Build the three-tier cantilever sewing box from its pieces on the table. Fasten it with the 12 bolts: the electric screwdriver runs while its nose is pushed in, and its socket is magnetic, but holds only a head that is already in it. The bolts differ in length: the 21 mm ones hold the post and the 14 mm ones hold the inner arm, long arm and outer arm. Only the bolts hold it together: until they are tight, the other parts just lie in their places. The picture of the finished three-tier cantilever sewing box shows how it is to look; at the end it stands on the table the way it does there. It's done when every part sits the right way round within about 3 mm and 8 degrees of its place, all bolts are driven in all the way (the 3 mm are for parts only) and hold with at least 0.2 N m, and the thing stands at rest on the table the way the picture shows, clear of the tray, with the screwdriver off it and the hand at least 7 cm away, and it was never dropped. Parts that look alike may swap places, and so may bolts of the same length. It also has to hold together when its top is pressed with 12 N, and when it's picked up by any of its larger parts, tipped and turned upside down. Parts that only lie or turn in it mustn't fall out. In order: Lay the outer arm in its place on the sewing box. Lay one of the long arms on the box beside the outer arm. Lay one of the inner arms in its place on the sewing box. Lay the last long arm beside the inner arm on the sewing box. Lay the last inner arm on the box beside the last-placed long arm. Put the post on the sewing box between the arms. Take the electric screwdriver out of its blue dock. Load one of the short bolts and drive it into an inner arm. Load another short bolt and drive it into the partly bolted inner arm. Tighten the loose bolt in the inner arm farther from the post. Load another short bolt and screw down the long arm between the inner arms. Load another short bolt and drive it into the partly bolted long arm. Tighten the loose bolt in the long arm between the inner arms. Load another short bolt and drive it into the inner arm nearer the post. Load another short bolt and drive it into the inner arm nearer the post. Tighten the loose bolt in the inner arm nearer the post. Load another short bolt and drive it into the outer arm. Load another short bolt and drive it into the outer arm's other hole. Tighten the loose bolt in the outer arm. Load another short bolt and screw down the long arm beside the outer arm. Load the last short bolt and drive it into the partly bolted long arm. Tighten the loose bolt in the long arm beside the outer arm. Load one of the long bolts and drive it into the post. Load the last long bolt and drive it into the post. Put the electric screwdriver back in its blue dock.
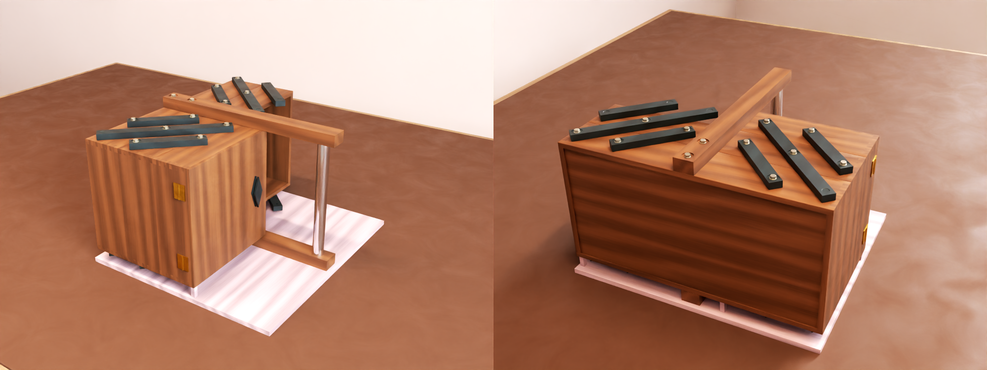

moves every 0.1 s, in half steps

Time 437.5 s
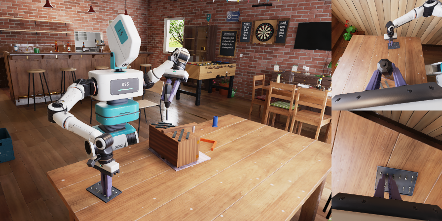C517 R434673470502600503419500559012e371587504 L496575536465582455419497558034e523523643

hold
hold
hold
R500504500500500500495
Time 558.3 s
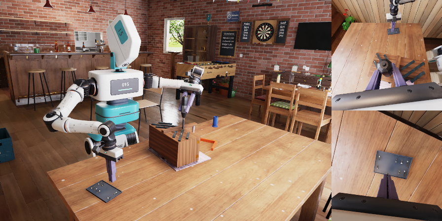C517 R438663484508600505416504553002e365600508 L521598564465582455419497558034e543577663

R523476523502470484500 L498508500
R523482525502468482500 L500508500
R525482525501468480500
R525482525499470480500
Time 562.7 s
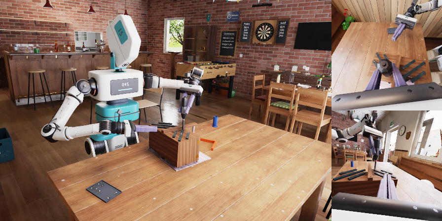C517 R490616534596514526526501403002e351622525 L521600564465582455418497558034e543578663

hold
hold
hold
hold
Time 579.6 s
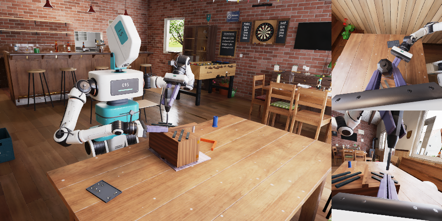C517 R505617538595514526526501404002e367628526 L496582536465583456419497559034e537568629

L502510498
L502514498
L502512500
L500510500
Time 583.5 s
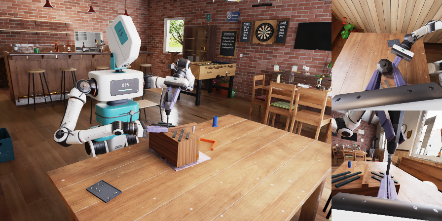C517 R505617538595515526526501404001e367629526 L497586536465583456419497559034e538569630

hold
hold
hold
hold
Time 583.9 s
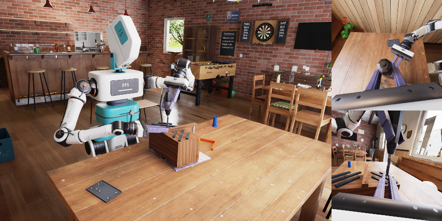C517 R505617537595515526526501403012e367628526 L497586536465583456419497559034e538569630

R498498502
R494502502
R490502498
R476500493
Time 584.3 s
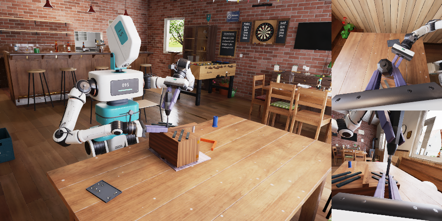C517 R504617537595514526526501403012e366628526 L497586536465583456419497559034e538570630

R458498489500500502500
R444500483506502506500 L502492500
R439506476514502512500 L508490502
R443516472521504523500 L518496504
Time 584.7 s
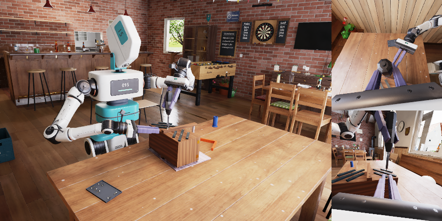C517 R491618533595519526524509403012e355624525 L498585536465583456419497559034e538569630

R449526469529508531500 L530502509498498500500
R455532469535512537500 L536514509
R459536469539514541500 L536524509
R461538467539516541500 L528530507
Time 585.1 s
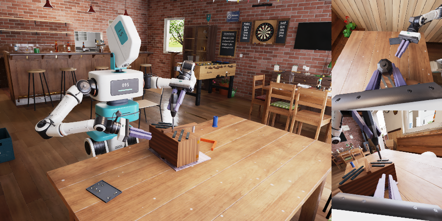C517 R481626526589539525508540409012e347615521 L505589538465582455419498558034e539572634

R461536467537520541500 L518528504
R459534467535522541500 L506522502
R457534467533524541500 L502514500
R457536467533526539500 L500506498
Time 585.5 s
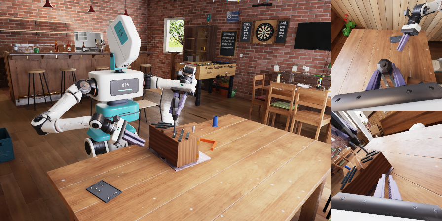C517 R472634519578558523478560423012e344608518 L507594538466582455419498558034e540574636

R457536467531530539500
R455536467529532539500
R457534465529534539500
R457532467527536539500
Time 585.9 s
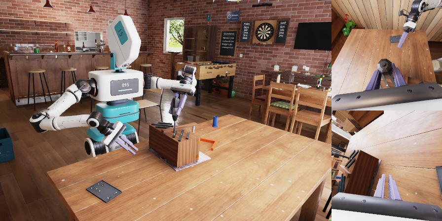C517 R461642511564574521444564448012e344604516 L507594538466582455419498558034e540575636

R457530469523538537500
R455532467521540537500
R457532467521542537500
R457532467517542536500
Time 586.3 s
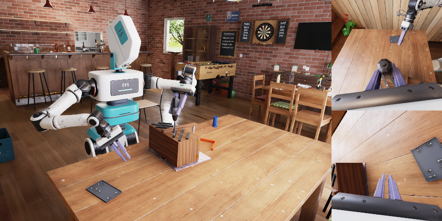C517 R451649505548586517416550479012e346602514 L507594538466582455419498558034e540575636

R455534467515544534500
R453534465511546534500
R453532467509546534500
R455530467507548532500
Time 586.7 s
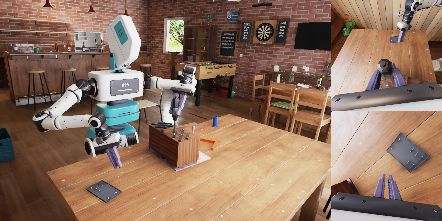C517 R441656498529595511405527514012e350601512 L507594538466582455419498558034e540574636

R455530467505550532500
R455528467503548532500
R455530467499548530500
R461528471497542526500
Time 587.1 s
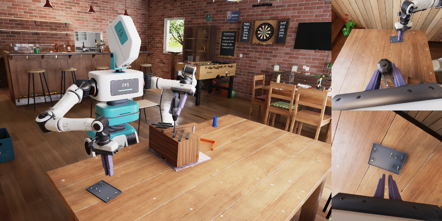C517 R431662491510599506413506549012e354602511 L507594538466582455419498558034e540574636

R469524477497534520500
R478518485498522514500
R488514492498512508500
R496508498
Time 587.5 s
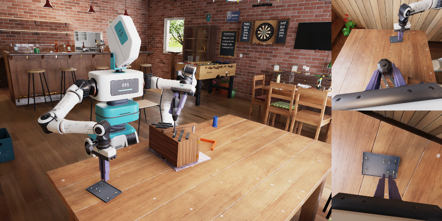C517 R427666489502600504421499561012e357603511 L507594538466582455419498558034e540574636

R498502500
hold
hold
hold
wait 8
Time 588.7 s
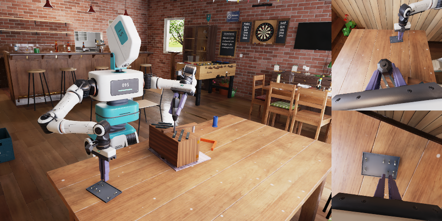C517 R427666489502600503421499561012e357603511 L507594538466582455419498558034e540575636

hold
hold
hold
hold
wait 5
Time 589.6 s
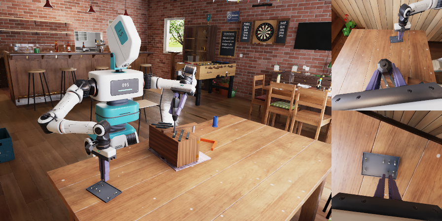C517 R427666489502600503421499561012e357603511 L507594538466582455419498558034e540575636

hold
hold
hold
hold
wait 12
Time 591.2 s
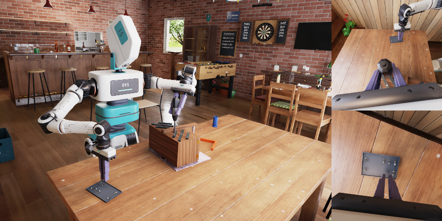C517 R427666489502600503421499561012e357603511 L507594538466582455419498558034e540575636

hold
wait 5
R500502500
R498508500 L500500502
R498516500 L498502502
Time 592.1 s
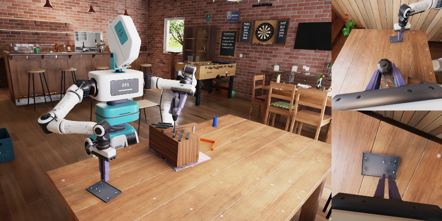C517 R427667489502600503421499561012e357603511 L507594538466582455419498558034e540575636

R496524500500498500500 L498506502
R496528500500496500500 L498506502
R496522500 L500506502
R498516502 L500504500
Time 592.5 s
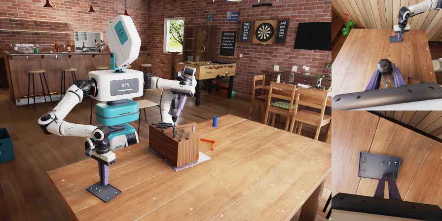C517 R426672489502600504420499560012e356605512 L507596538466582455419498558034e540576637

R500510502 L500502500
L500502500
R500502500 L500500502
L500498502
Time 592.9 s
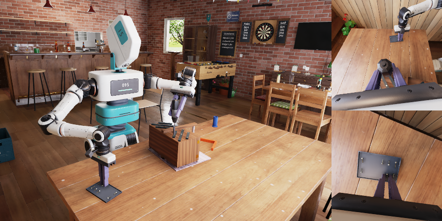C517 R426673489502600504420499560012e356605512 L507597538466582455419498558034e540576637

R502502502
R502504502500500500497
hold
R500504502500500500488
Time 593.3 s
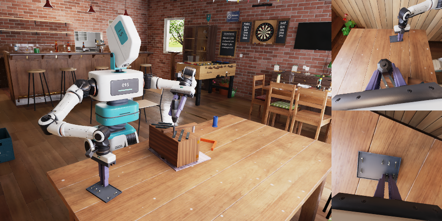C517 R426673489502600503420499560012e357605512 L506597538466582455419498558034e540576637

hold
R500504500
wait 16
R500502500
R500494500 L500500500
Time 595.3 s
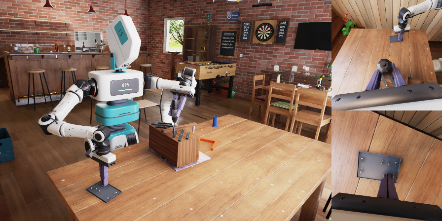C517 R426673489502600503420499560002e357605512 L506597538466582455419498558034e540576637

R502480500 L500502500
R504460502500496498500 L500504500
R508452506500490494500 L500504500
R516456512502482488500 L500506500
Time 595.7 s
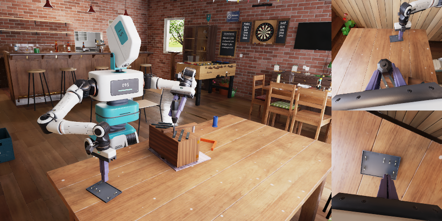C517 R427666490504600503418501557002e356603511 L507598538466582455419498558034e540577637

R524464517502474484500 L500506500
R527474521502470482500 L500508500
R529482523502468482500 L500510500
R529482521501468480500
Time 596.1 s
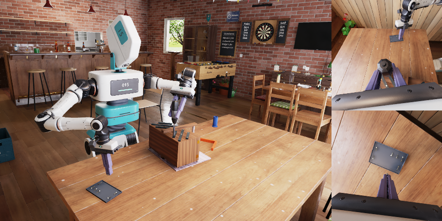C517 R433660493515599507408511538002e353602511 L506598538466582455419498558034e540577637

R529482521501470480500
R529482521499470480500 L500508500
R529482521497470480500
R527482521497470480500
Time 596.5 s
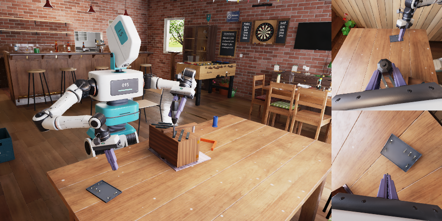C517 R439656498528596510405526515002e350601512 L506599538466582455419498558034e540577637

R529480521497470480500
R529480521495470480500
R529480523495470478500 L500508500
R529480521493472478500
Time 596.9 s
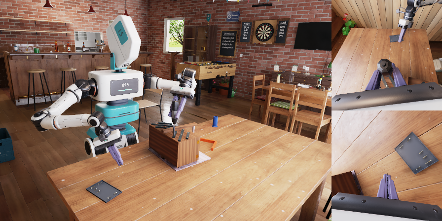C517 R446652502539591514409541492002e348601513 L506599538466582455419498558034e540577637

R529480521493472478500
R527480521491472478500
R527480521489474478500 L500508500
R529480521489474478500
